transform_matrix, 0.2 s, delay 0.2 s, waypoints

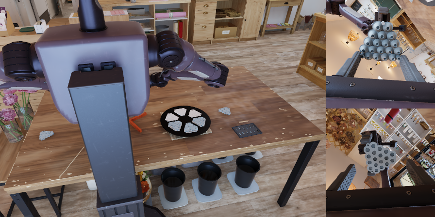R 423 -63 1069, 0 100 -1, -69 -1 -72, 100. L 444 0 1090, -1 -100 0, 74 -1 -67, 77. Base. Camera -641 -59 1644, 80 -17 -58, -21 -98 -1
right matrix: 0.724 -0.690 -0.003 0.423 -0.004 -0.008 1.000 -0.063 -0.690 -0.724 -0.008 1.069; gripper: 0.100
left matrix: -0.672 0.740 -0.011 0.444 0.009 -0.007 -1.000 0.000 -0.740 -0.673 -0.002 1.090; gripper: 0.077
base: 0.000 0.000 0.000

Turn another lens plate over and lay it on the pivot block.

right matrix: 0.723 -0.690 -0.003 0.422 -0.005 -0.010 1.000 -0.035 -0.690 -0.723 -0.011 1.067; gripper: 0.093
left matrix: -0.674 0.739 -0.009 0.443 0.010 -0.003 -1.000 0.000 -0.739 -0.674 -0.006 1.090; gripper: 0.067
